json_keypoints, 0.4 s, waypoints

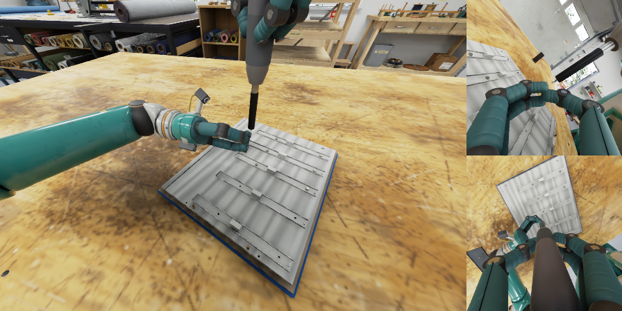R 404 52 259, -1 -3 -100, -62 -78 3, 21, tips 0 -18 143, 12 21 146, -12 18 146. L 404 47 95, -5 -100 -1, -66 2 75, 0, tips 0 4 128, 12 -3 129, -12 -4 130. Base. Head 15 45. Camera 187 21 277, 68 18 -71, 26 -97 0
{"right": {"points": [405.8, 55.2, 378.9, 417.0, 67.8, 258.3, 391.5, 35.9, 259.5], "thumb": [0.0, -18.5, 143.4], "index": [11.5, 20.8, 145.5], "middle": [-11.5, 18.0, 145.7]}, "left": {"points": [409.6, 167.3, 97.0, 397.5, 47.6, 103.0, 410.7, 47.2, 88.0], "thumb": [0.0, 4.4, 127.9], "index": [11.5, -2.6, 129.4], "middle": [-11.5, -4.4, 129.7]}, "base": [0.0, 0.0, 0.000], "head": [0.263, 0.786]}

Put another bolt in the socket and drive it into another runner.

{"right": {"points": [365.3, 6.2, 354.2, 369.9, 12.4, 233.8, 354.0, -7.5, 234.9], "thumb": [0.0, 4.5, 132.4], "index": [11.5, -2.3, 135.5], "middle": [-11.5, 3.9, 140.5]}, "left": {"points": [419.6, 250.8, 121.2, 410.0, 134.7, 90.9, 419.1, 140.1, 73.9], "thumb": [0.0, 3.3, 127.9], "index": [11.5, -2.2, 128.7], "middle": [-11.5, -2.8, 128.5]}, "base": [0.0, 0.1, 0.000], "head": [0.261, 0.785]}
